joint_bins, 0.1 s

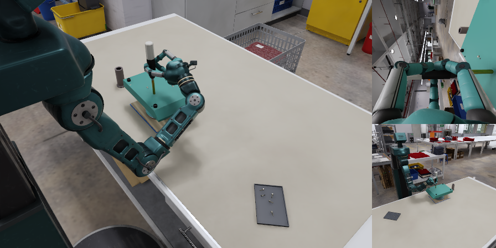R joints -5 20 101 112 -62 145, 457 271 266, -19 98 -4, -47 -13 -87, 15, tips 0 -8 143, 6 4 144, -28 16 152. Torso joints 546. Base. Camera -33 -556 813, 46 59 -67, 79 -61 1

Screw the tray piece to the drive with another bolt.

129 129 131 126 129 132 0 128 128 128 128 128 128 128 128 128 128 128 128 128
